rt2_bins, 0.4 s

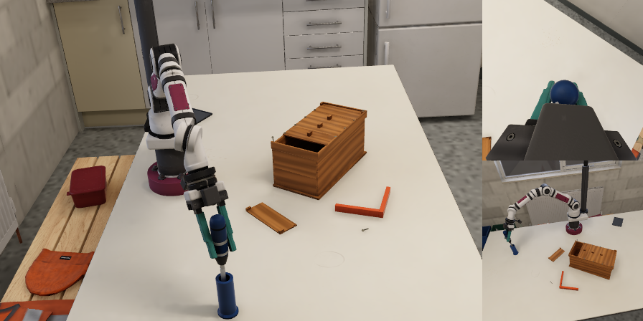R 208 -587 187, 25 -43 -87, -86 -50 0, 33. Camera 363 -1603 975, -8 87 -49, 100 5 -8

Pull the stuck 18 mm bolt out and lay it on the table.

0 129 129 96 128 128 128 254
